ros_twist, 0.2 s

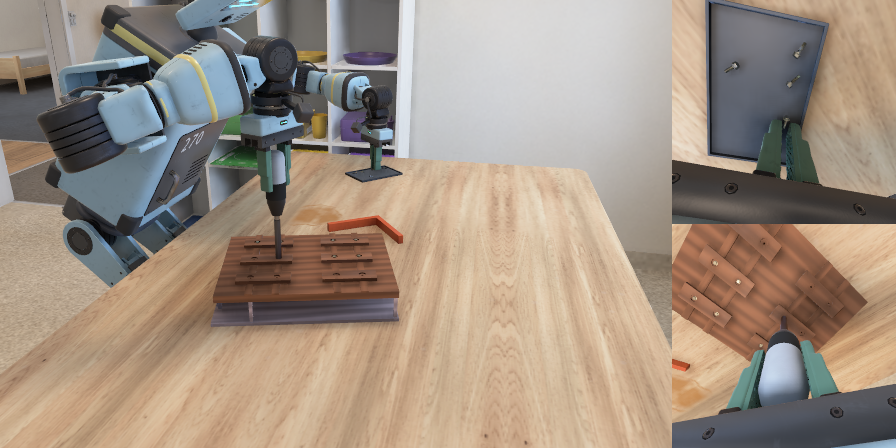R 429 -347 974, 0 -1 -100, -34 -94 1, 36. L 457 447 778, 0 0 -100, -68 73 0, 7. Base. Camera 779 -1251 1286, -24 89 -38, 97 25 -1

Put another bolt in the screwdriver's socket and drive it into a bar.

right_twist: {linear: {x: 0.000, y: 0.000, z: 0.000}, angular: {x: 0.00, y: 0.00, z: 0.00}}
right_gripper: {position: 0.001}
left_twist: {linear: {x: 0.000, y: 0.000, z: 0.000}, angular: {x: 0.00, y: 0.00, z: 0.00}}
left_gripper: {position: 0.009}
cmd_vel: {linear: {x: 0.000, y: 0.000}, angular: {z: 0.00}}
